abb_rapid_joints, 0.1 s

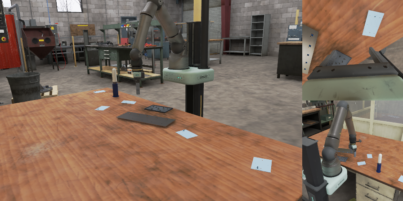R joints -12 35 -1 120 1 25 45, 468 85 862, -1 0 -100, -56 -83 0, 104. Torso joints 558. Base. Camera 1327 1376 1209, -58 -78 -26, -80 60 -3
MoveAbsJ [-11.6,35.5,-0.6,119.5,1.1,25.0,44.5], vmax, fine, tool0;
g_MoveTo 103.8;
Set_torso [557.5];
Set_base [0.0,0.0,0.0];

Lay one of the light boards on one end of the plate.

MoveAbsJ [-12.4,35.6,-4.2,119.7,6.4,25.0,53.5], vmax, fine, tool0;
